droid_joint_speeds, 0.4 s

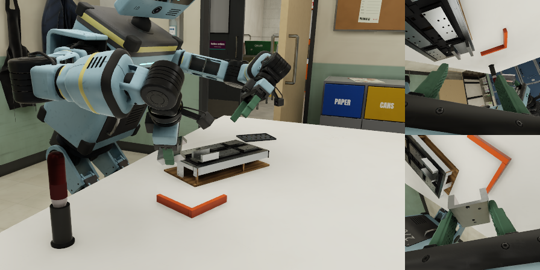R joints 112 71 -80 78 -55 100 -9, 467 -429 171, -22 58 -78, 27 -74 -62, 52. L joints 107 9 -69 68 -66 81 87, 525 -83 192, -36 -64 -68, 61 -71 35, 79. Torso joints 370. Base. Camera 851 -1163 422, -37 89 -25, 92 39 2

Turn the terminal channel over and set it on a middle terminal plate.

[-0.18, 0.11, 0.21, 0.47, 0.44, -0.58, -0.07, 0.62, -0.15, -0.08, 0.30, -0.29, 0.29, 0.06, -0.62, 0.28, 0.000, 0.000, 0.000, 0.000]
